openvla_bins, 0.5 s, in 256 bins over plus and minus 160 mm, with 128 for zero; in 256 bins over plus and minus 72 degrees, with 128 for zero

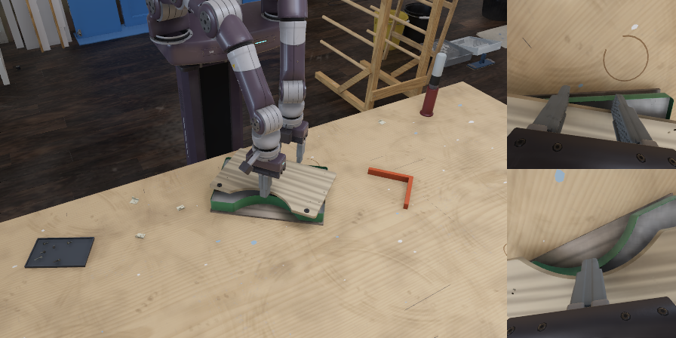R 32 60 1264, 0 80 60, -91 -25 34, 0. L 105 -39 1398, 0 77 64, 91 26 -32, 60. Base. Camera 899, -1 -78 -62

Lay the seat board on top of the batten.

130 125 125 128 121 122 1 120 123 129 128 121 122 163 128 128 128
